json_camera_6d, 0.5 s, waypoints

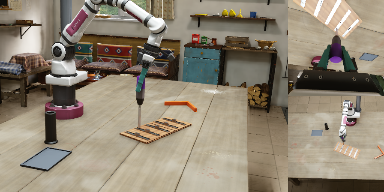R -18 -33 1343, -30 92 26, -14 23 -96, 33. Camera 1242, 4 -97 -25
{"arm": {"position": [-0.018, -0.033, 1.343], "rotation": [0.943, 0.327, -0.057, -0.138, 0.231, -0.963], "gripper": 0.033}}

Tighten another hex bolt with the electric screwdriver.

{"arm": {"position": [-0.021, -0.025, 1.348], "rotation": [0.942, 0.331, -0.058, -0.138, 0.224, -0.965], "gripper": 0.024}}
